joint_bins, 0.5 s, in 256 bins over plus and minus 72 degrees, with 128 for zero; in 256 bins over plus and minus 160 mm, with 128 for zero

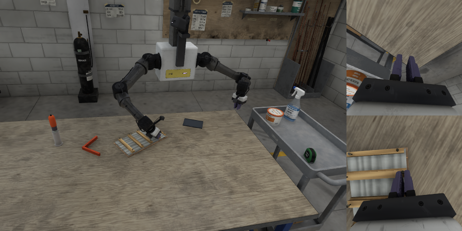R joints 68 45 -83 72 114 -79 76, 557 -273 46, -25 51 -82, 85 53 7, 6. L joints 40 61 -37 114 73 -105 158, 448 370 139, 0 0 -100, -88 -47 0, 14. Torso joints 273. Base. Camera 1700 -562 969, -80 27 -54, 28 96 6

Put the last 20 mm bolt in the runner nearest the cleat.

128 128 128 129 128 128 128 0 128 128 128 128 128 128 128 38 128 128 128 128
